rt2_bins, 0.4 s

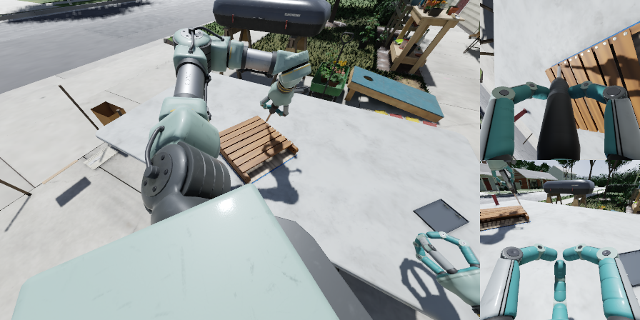R 578 -43 868, 34 93 -14, 79 -36 -50, 10, tips 0 -13 132, 11 7 133, -11 7 132. L 458 557 964, 18 47 -86, 21 -88 -43, 27, tips 0 21 133, 19 -14 133, -18 -10 132. Base. Head 64 50. Camera 59 71 1353, 28 57 -77, 90 -44 0

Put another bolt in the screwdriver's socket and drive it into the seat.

0 128 128 128 128 128 128 236 128 128 128 128 128 128 128 128 128 130 129 125 128 128 128 233 128 128 127 128 128 128 128 128 128 128 128 128 128 128
